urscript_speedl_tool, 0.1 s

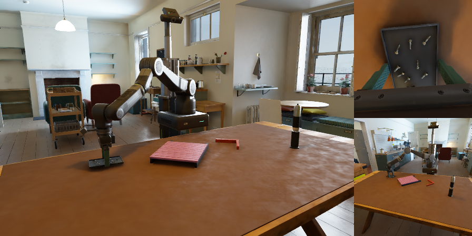R -334 394 1068, -1 100 -1, -38 1 92, 96. Base. Camera 415, 0 19 98, 100 1 0

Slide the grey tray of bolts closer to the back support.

speedl(in_tool([-0.026, 0.025, -0.002, 0.01, 0.00, -0.27]), a=5)
rq_move(56)
set_base([0.000, 0.000, 0.00])
